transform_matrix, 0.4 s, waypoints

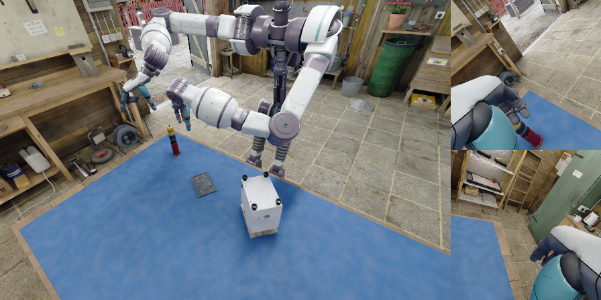R 631 -414 379, 11 -4 -99, 78 -62 10, 85, tips 21 -14 152, 21 130 153, 8 54 92. L 488 -268 268, -1 2 -100, 41 91 2, 75, tips 21 -10 153, 33 -106 155, 9 -106 154. Base. Camera 1087 481 843, -60 -49 -64, -60 80 -5
right matrix: 0.617 0.780 0.105 0.631 0.786 -0.617 -0.035 -0.414 0.037 0.105 -0.994 0.379; gripper: 0.085; thumb: 0.021 -0.014 0.152; index: 0.021 0.130 0.153; middle: 0.008 0.054 0.092
left matrix: -0.912 0.409 -0.011 0.488 0.409 0.912 0.025 -0.268 0.020 0.018 -1.000 0.268; gripper: 0.075; thumb: 0.021 -0.010 0.153; index: 0.033 -0.106 0.155; middle: 0.009 -0.106 0.154
base: 0.000 0.000 0.000

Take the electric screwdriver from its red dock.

right matrix: 0.741 0.665 0.094 0.632 0.671 -0.740 -0.052 -0.529 0.035 0.101 -0.994 0.412; middle: 0.008 0.054 0.093
left matrix: -0.710 0.704 0.002 0.494 0.704 0.710 0.001 -0.399 -0.001 0.002 -1.000 0.245; gripper: 0.076; thumb: 0.022 -0.011 0.153; index: 0.033 -0.105 0.155
